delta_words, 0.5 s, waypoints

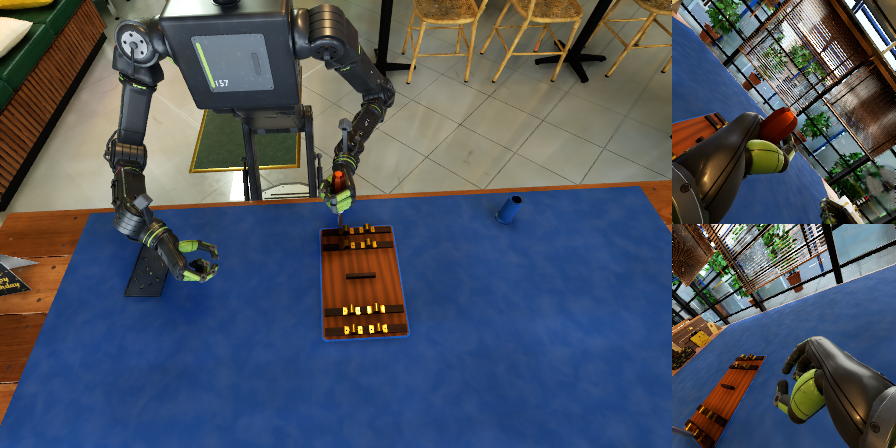R -287 698 339, 90 42 11, 12 0 -99, 2, tips 17 34 107, 18 59 108, 7 43 75, -10 40 66, -21 39 60. L -57 624 448, -75 -3 -66, -66 10 74, 0, tips 35 -63 103, 20 -37 69, 6 -36 69, -9 -32 65, -22 -30 62. Base. Camera 824, -2 85 53, 100 2 0

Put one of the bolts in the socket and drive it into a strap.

R right 0 close 1t500501500i500500500m500500500r500500500l500500500 L down 12 near 4 tipaway 0t499498499i501490488m500490489r499489486l500489483 B500500500
